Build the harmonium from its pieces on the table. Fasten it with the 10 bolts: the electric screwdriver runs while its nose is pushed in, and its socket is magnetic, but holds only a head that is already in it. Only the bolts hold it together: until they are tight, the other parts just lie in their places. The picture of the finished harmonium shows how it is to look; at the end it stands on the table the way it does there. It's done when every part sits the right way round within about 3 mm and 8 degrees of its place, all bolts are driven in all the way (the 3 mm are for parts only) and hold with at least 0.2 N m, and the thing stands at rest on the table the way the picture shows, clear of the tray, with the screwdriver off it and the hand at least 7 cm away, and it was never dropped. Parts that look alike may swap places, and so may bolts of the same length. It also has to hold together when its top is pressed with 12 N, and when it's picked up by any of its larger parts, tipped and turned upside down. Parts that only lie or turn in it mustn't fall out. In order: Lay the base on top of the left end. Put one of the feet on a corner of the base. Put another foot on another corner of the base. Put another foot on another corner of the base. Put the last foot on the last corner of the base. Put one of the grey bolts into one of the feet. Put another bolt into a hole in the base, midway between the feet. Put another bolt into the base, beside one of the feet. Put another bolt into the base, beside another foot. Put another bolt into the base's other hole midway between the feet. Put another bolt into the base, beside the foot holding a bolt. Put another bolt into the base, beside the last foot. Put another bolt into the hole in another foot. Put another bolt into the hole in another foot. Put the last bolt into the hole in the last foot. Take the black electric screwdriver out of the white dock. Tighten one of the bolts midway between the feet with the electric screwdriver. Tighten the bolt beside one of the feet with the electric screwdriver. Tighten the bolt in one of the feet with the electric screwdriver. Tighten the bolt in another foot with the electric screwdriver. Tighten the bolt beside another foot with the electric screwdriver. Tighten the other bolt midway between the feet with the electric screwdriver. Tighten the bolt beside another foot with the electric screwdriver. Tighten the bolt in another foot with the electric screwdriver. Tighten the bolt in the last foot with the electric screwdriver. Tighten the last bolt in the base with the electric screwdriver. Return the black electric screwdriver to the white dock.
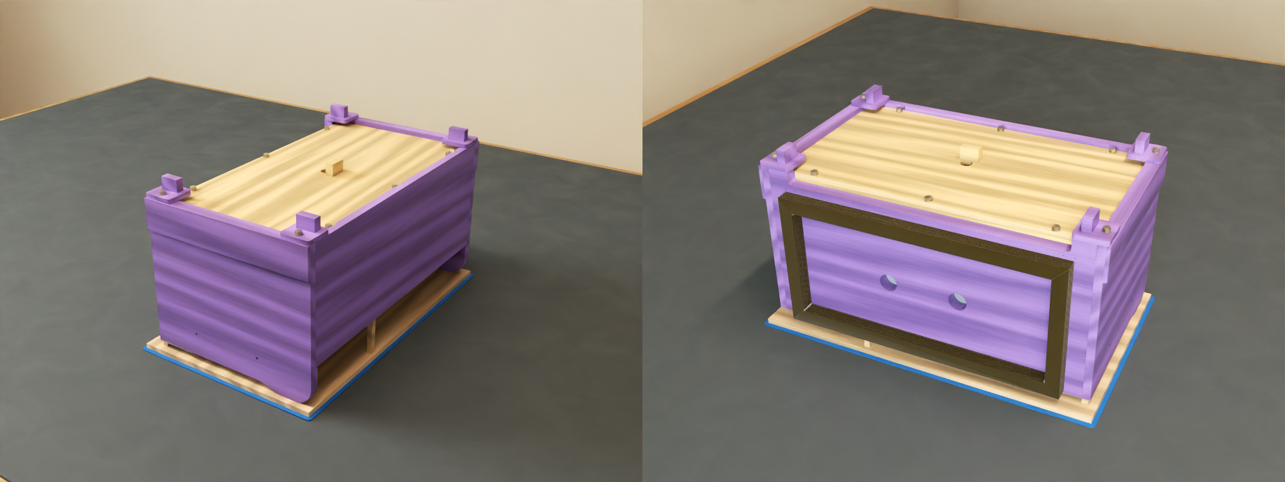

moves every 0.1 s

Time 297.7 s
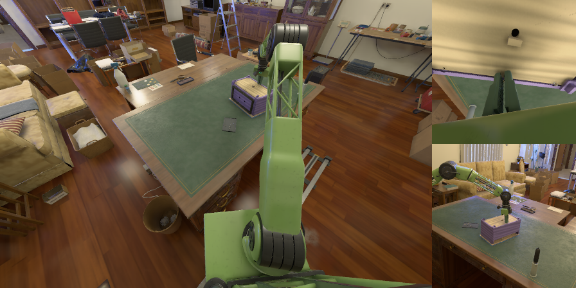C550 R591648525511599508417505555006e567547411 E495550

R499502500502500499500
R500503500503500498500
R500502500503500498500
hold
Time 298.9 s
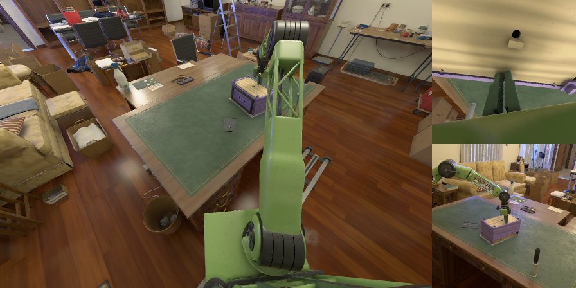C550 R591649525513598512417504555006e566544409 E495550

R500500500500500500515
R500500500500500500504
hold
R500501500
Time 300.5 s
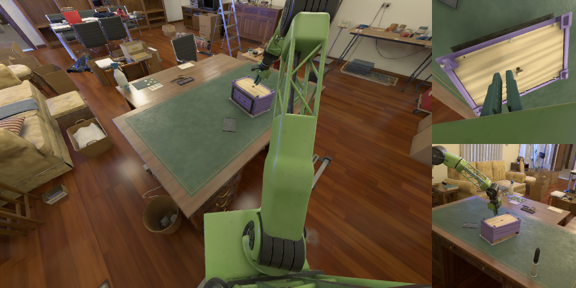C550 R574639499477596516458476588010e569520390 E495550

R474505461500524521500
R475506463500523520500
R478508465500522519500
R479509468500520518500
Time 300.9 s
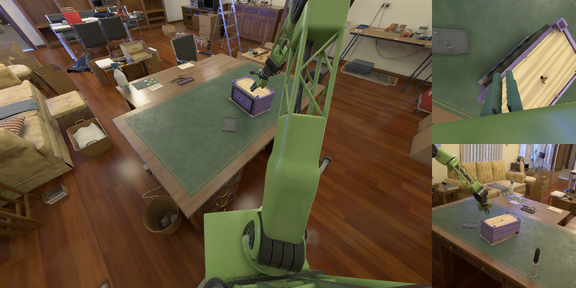C550 R562642483458586528499469595010e570510380 E495550

R480509471500518516500
R481510472500517515500
R482512473500516515500
R484512475500516514500
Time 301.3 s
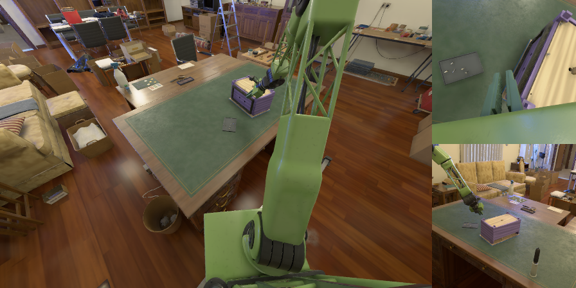C550 R552646470448575540530472591010e569506376 E495550

R484512476500516514500
R483515475500515514500
R484517475500515513500
R484519475500516513500
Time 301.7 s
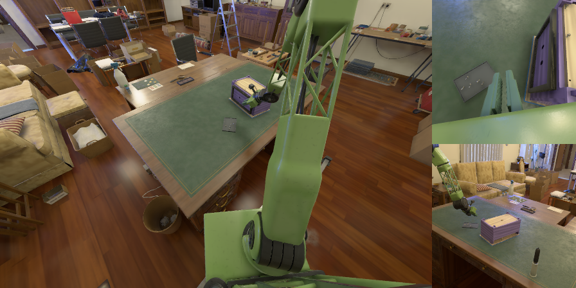C550 R544652459445564553556481581010e568506376 E495550

R483523473501517515500
R483529473501517515500
R483536475500517514500
R484539477500515512500
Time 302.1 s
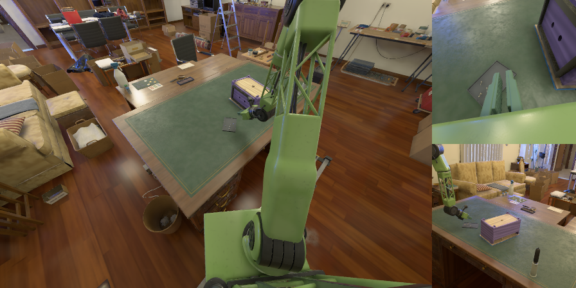C550 R536664448448553567577495564010e565515386 E495550

R489539483500510509500
R494533490501506506500
R497524496501503503500
R498517498500502501500
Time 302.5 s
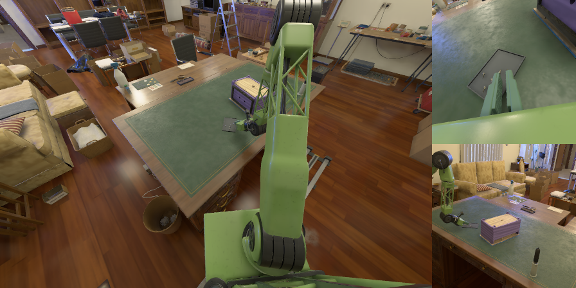C550 R532678443451547573584502555010e563530399 E495550

R500511499500501501500
R500508500
R500505500
hold
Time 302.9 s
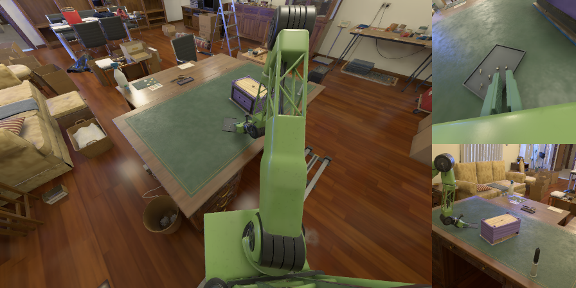C550 R532682443451547574584503554010e563534402 E495550

hold
hold
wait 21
R499500504
R497501510
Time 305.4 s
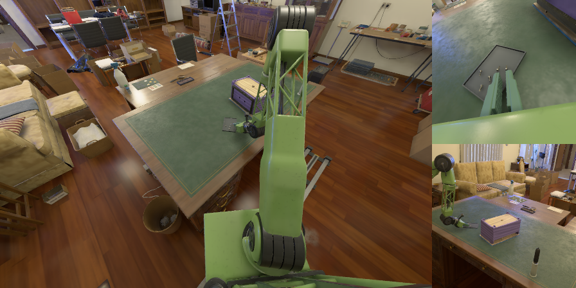C550 R532682444451547574584503554010e563534402 E495550

R494502515
R493504517
R493505515
R495506510
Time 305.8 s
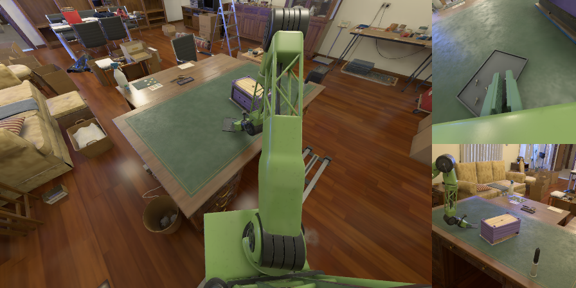C550 R529684451451547574584503554010e560536404 E495550

R498505506
R500505503
R500504501
hold
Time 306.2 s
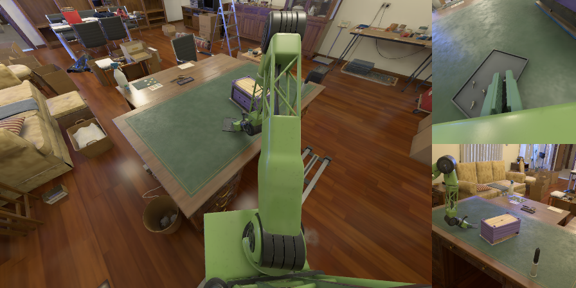C550 R528685452451547574584503554010e559538405 E495550

hold
R500500500500500500490
hold
hold
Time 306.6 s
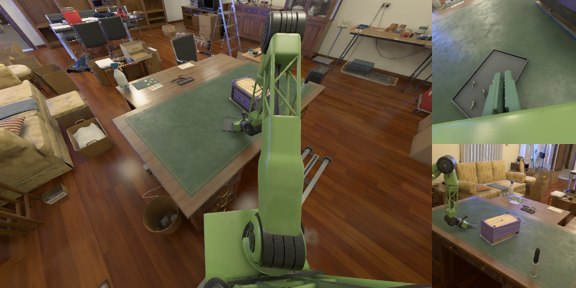C550 R528685452451547574584503554006e559538405 E495550

hold
hold
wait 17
R500499500
R500495500
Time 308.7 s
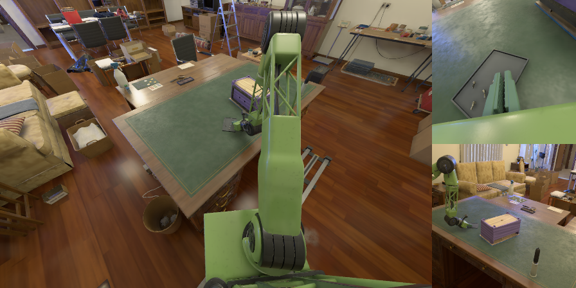C550 R528685452451547574584503554006e559538405 E495550

R500489500
R500484500
R501478501499500499500
R504468503497498497500
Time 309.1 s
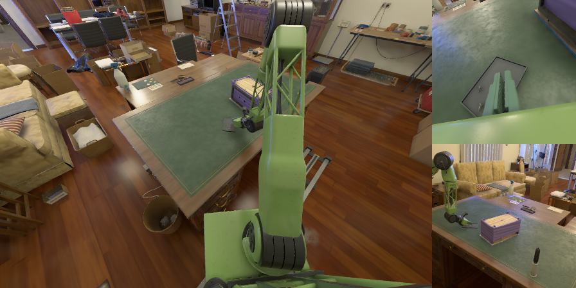C550 R529677452452548573584503554006e559531400 E495550

R507460505495496495500
R512458508492494492500
R514463510490493490500
R515469511490492490500
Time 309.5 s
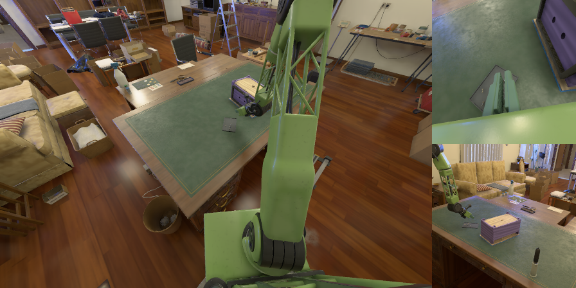C550 R534660456452562562579499562006e560512383 E495550

R514476511491493490500
R514482510492494491500
R511486509493494492500
R510489508493495492500
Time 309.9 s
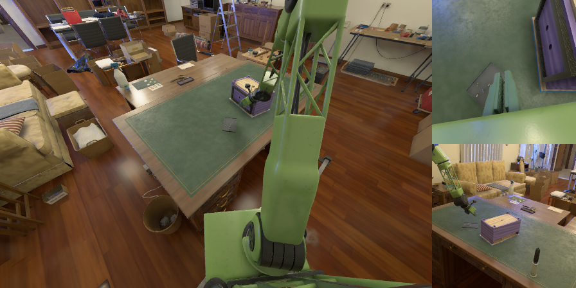C550 R540653460455574550572497569006e561504375 E495550

R509490508493495493500
R509490507494495493500
R510492507494495493500
R509492507494495494500
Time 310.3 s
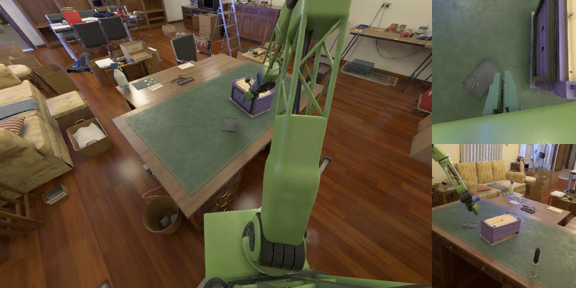C550 R544648463460583539566497575006e561502372 E495550

R510494507494495494500
R510494507494495493500
R511494508493495492500
R512494508492494492500
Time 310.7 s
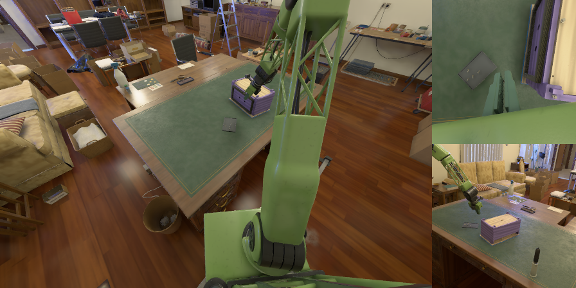C550 R549646466467590528560498580006e560503373 E495550

R513494509491493491500
R515493511491492490500
R517494513490492488500
R518496513489492488500
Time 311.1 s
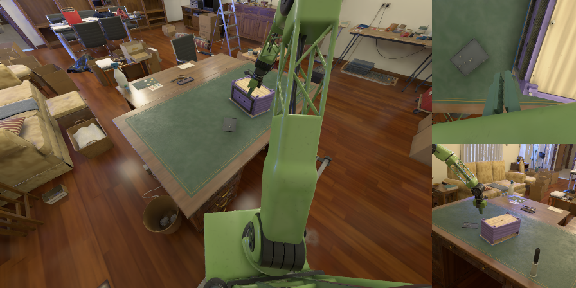C550 R557642471479597511550501586006e560506377 E495550

R518497513489491488500
R518497513489491488500
R517500512489491488500
R517502512489492488500
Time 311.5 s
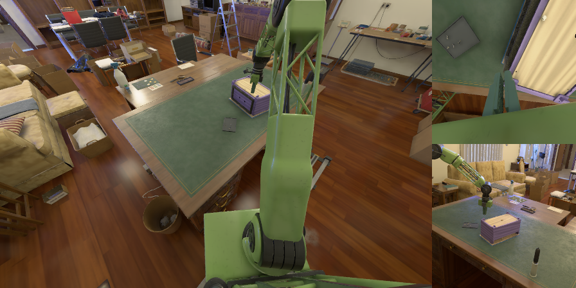C550 R565641476496600494539507592006e558514385 E495550

R515506511491493489500
R511510508493494492500
R506512505495496495500
R503512502
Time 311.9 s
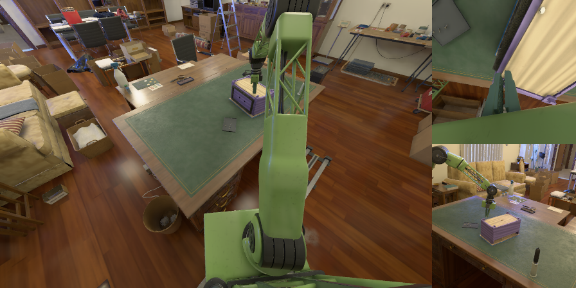C550 R569644480507599485534512593006e556522393 E495550

R500510501
R500506500
R499504500
hold
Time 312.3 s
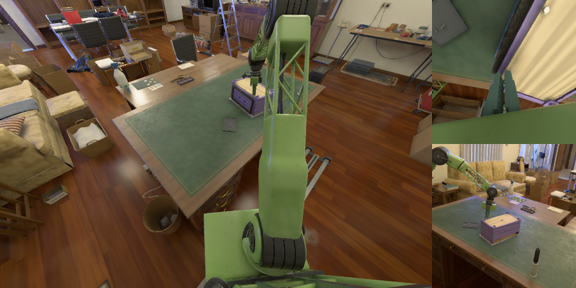C550 R569647480507599484534512593006e556523395 E495550

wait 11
R500501500
R500503499
R500504499
R500503500
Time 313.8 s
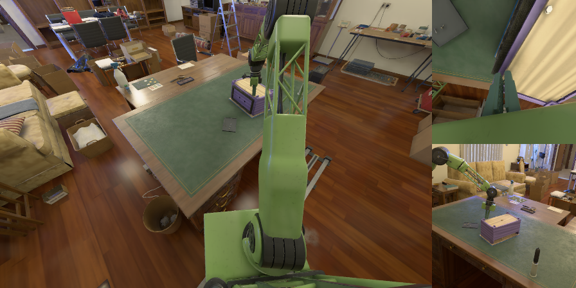C550 R569648479507599484534512593006e556524395 E495550

hold
R500501500
R500501500
R500501500
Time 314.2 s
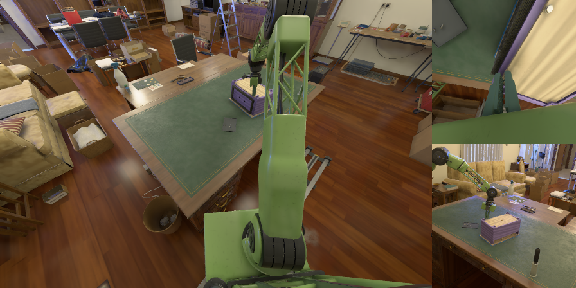C550 R569648480507599484534512593006e556524395 E495550

R500501501500500499500
hold
R500501500499499497500
R500501500499499496500
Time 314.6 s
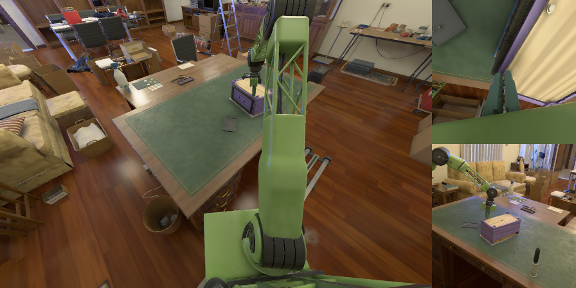C550 R569649480510598484533512593006e555524396 E495550

R500501500499500497500
hold
hold
hold
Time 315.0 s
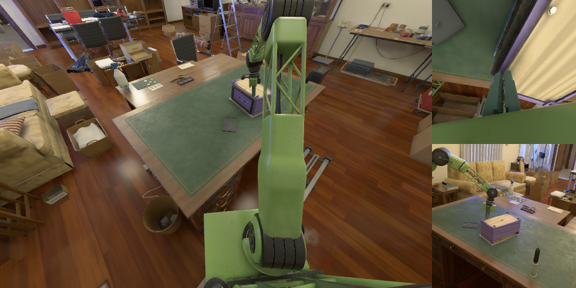C550 R569649480512598483534512593006e555525396 E495550

hold
hold
hold
hold
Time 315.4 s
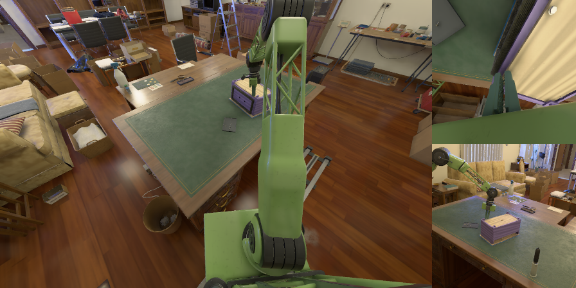C550 R569649480512598483534512593006e555525396 E495550

hold
hold
hold
hold
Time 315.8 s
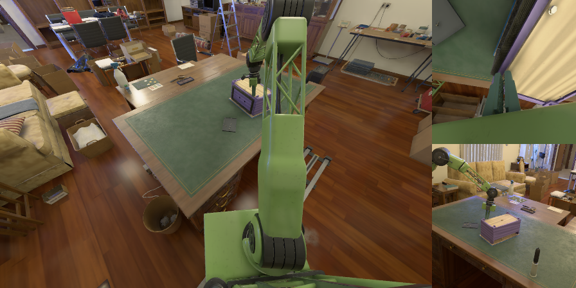C550 R569649480512598483534512593006e555525396 E495550

hold
hold
hold
hold
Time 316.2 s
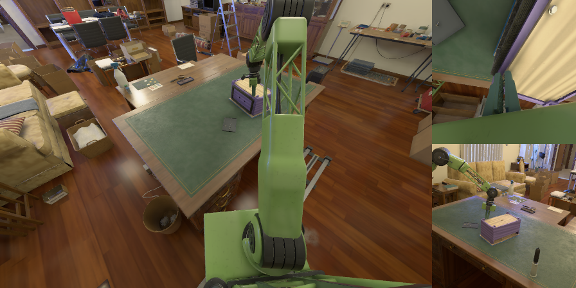C550 R569649480512598483534512593006e555525396 E495550

hold
hold
hold
hold
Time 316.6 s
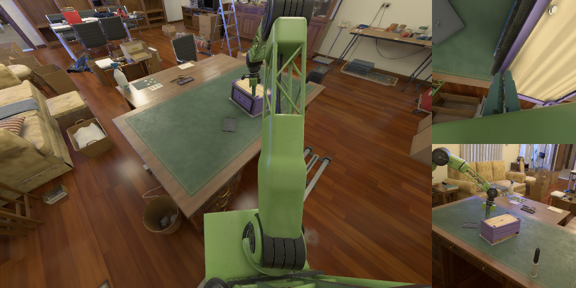C550 R569649480512598483534512593006e555525396 E495550

hold
hold
hold
hold
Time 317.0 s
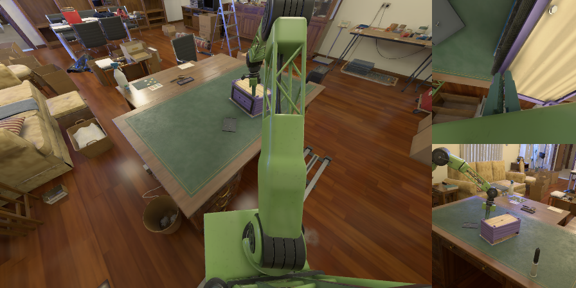C550 R569649480512598483534512593006e555525396 E495550

hold
hold
hold
hold
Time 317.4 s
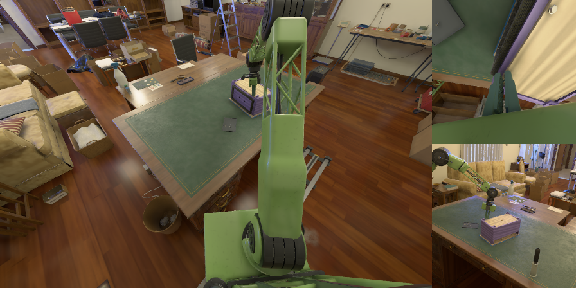C550 R569649480512598483534512593006e555525396 E495550

hold
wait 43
R500500499500500500514
R500500500500500500505
R500500500
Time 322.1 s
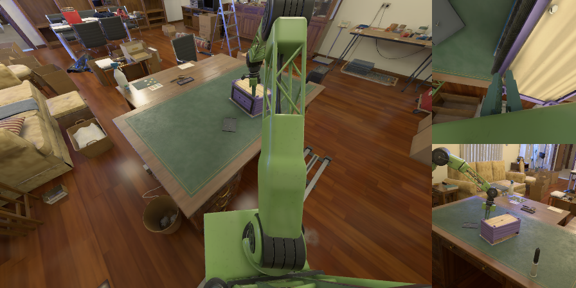C550 R569649480512598483534512593011e555525396 E495550

hold
R500499500
R500495500
R499490500
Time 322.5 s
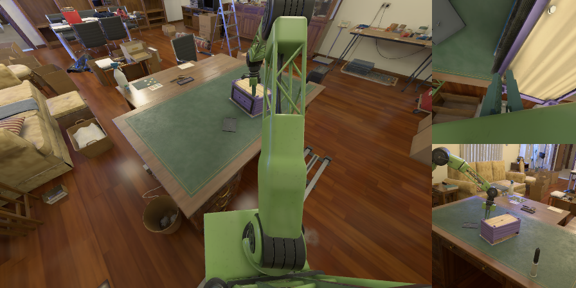C550 R569647479512598483534512593011e555525396 E495550

R498486499500500501500
R495486498500500503500
R486492495499501508500
R477499491498501513500
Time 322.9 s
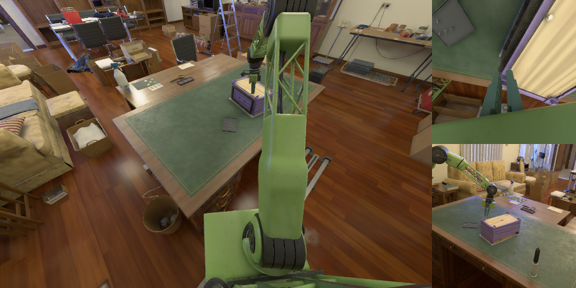C550 R565643478504598482533516593011e555522393 E495550

R472504489498501516500
R472505488498502517503
R476504491499501514500
R481502494499501511500
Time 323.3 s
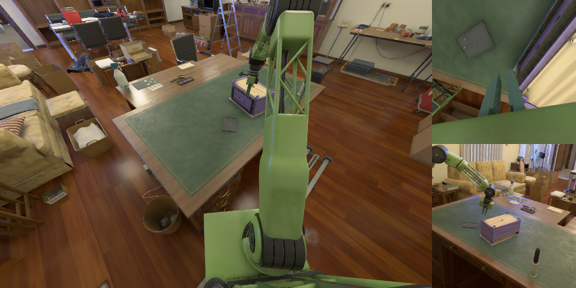C550 R555645474485597480531524592014e556521392 E495550

R487500495499501508500
R492501496499500505500
R494501497500500504500
R496500499
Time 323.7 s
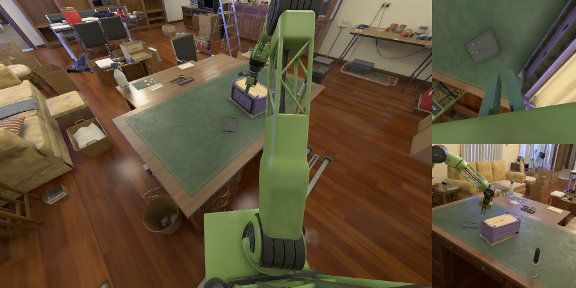C550 R551645472476595479529527592014e557520392 E495550

R499500500
hold
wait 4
B499501500
B495507499
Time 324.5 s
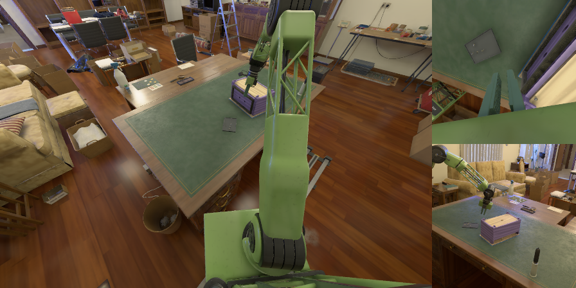C550 R551645472476595479529527592014e557520392 E495550

B488516499
R499499499 B479525498
B472533497
B467541496
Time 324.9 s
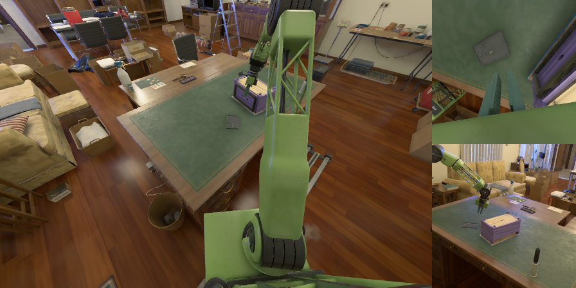C550 R551645472475595479529528592014e557520392 E495550

B463546496
B460548496
B458549495
B459549495
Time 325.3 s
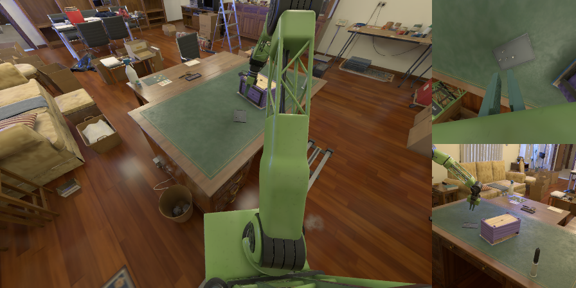C550 R551645472476595479529527592014e557520392 E495550

B462546496
B465540496
B470534497
B477527497
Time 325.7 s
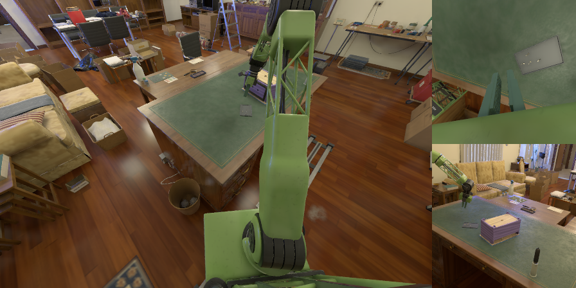C550 R551645472476595480529527592014e557520392 E495550

B484518498
B493509499
hold
hold
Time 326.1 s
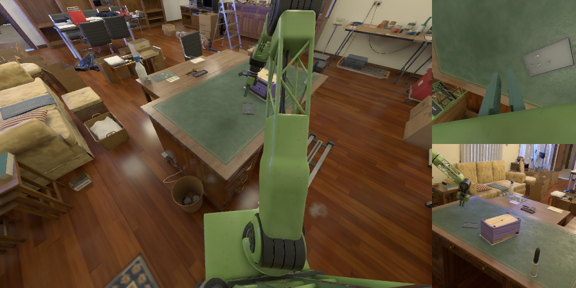C550 R551645472476595479529527592014e557520392 E495550

hold
hold
hold
hold
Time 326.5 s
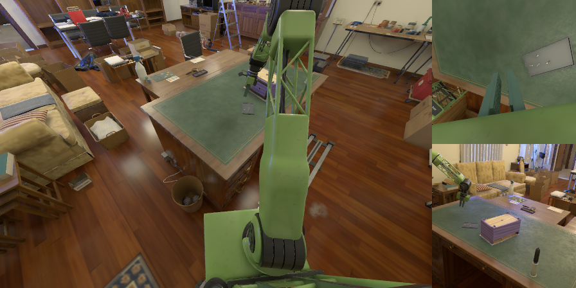C550 R551645472476595479529527592014e557520392 E495550

hold
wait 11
R500501501501501500500
R501504503503504502500
R504508505506507503500
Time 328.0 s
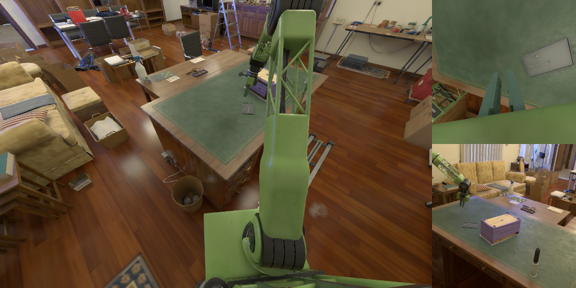C550 R551646473474595482531526591014e558520392 E495550

R508513507510512505500
R510516510513517508500
R512516511516520509500
R513514512516520508500
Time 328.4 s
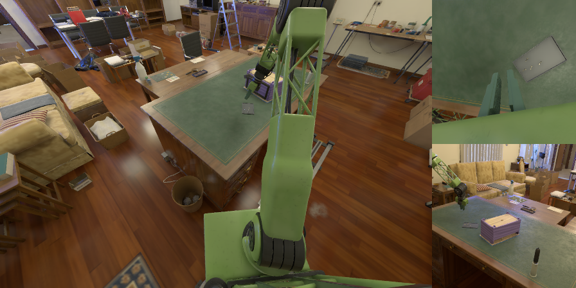C550 R554653476463593506549514586014e564518389 E495550

R512509510515518507500
R510507509513515507500
R509505507512514506500
R508504507510513505500
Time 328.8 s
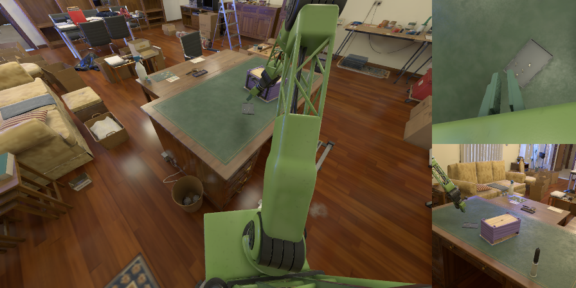C550 R557657481458585533568505574014e569516387 E495550

R508504507509511505500
R508503507509511505500
R508503506509511504500
R507502505509511504500
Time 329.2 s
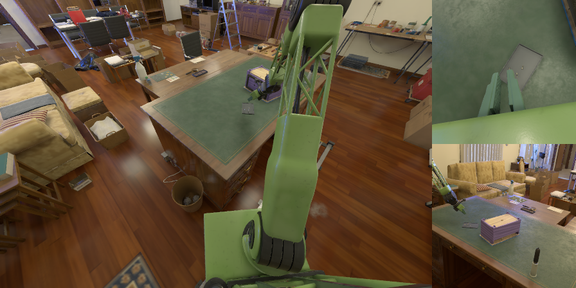C550 R560659484460576550579501562014e572517386 E495550

R507502506508510505500
R507502507508510505500
R507502507509511505500
R508504507510512505500
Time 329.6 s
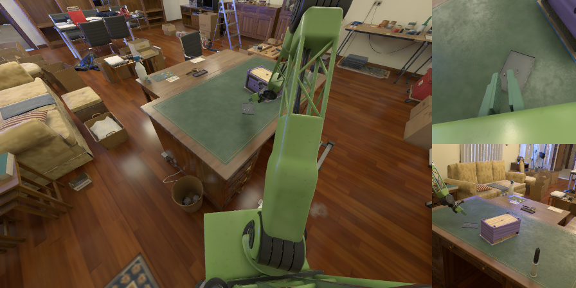C550 R562660487463566565587500549014e573518388 E495550

R509506507510513505500
R510511507510513505500
R509523506510512505500
R508534507509511505500
